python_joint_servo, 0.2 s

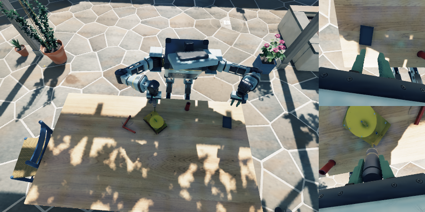R joints 128 52 -78 117 -76 104 -112, 436 -233 1011, -2 1 -100, 0 -100 -1, 34. L joints 121 74 -65 115 96 -108 -152, 441 395 1040, 15 0 -99, -23 -97 -3, 30. Torso joints 370. Base. Camera 1157 -151 2187, -50 -3 -86, -6 100 0
right.servo_j([2.235, 0.910, -1.367, 2.049, -1.333, 1.812, -1.960])
right.gripper.move(0.034)
left.servo_j([2.120, 1.293, -1.138, 2.002, 1.680, -1.876, -2.650])
left.gripper.move(0.030)
torso.move(0.370)
base.move(0.000, 0.000, 0.000)

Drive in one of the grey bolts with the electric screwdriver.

right.servo_j([2.232, 0.909, -1.368, 2.051, -1.334, 1.808, -1.957])
right.gripper.move(0.024)
